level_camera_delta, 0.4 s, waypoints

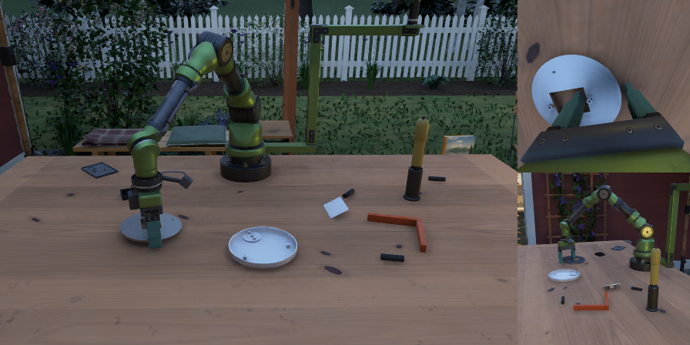R -253 524 887, 1 100 0, 32 0 -95, 73. Camera 539, 0 38 92, 100 0 0

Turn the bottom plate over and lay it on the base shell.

R500500500500500500460
